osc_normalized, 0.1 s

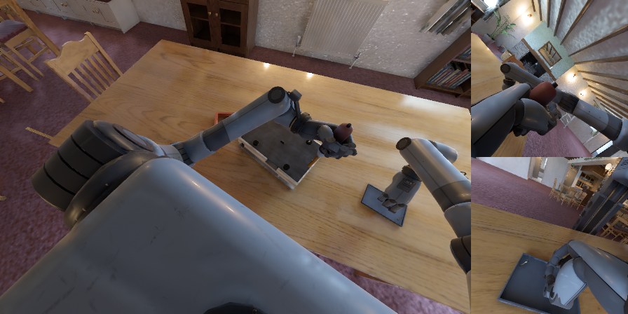R 541 -370 23, -3 -23 -97, -98 21 -2, 0, tips 17 39 107, 24 50 109, 6 44 68, -13 42 60. L 389 -79 308, -77 -64 2, -64 77 -1, 0, tips 38 -58 105, 24 -37 71, 6 -36 70, -12 -32 64. Base. Head 35 62. Camera 103 37 648, 38 27 -88, 57 -82 0

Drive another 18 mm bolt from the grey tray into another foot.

[0.003, -0.001, 0.021, 0.000, 0.001, -0.014, 1.00, 0.000, 0.000, 0.000, 0.000, 0.000, 0.000, 0.000, 0.000, 0.000, 0.000, 0.000, 0.000, 0.000, 0.000, 0.000, 0.000, 0.000, 0.000, 1.00, 0.000, 0.000, 0.000, 0.000, 0.000, 0.000, 0.000, 0.000, 0.000, 0.000, 0.000, 0.000, 0.000, 0.000, 0.000, 0.000, 0.000]
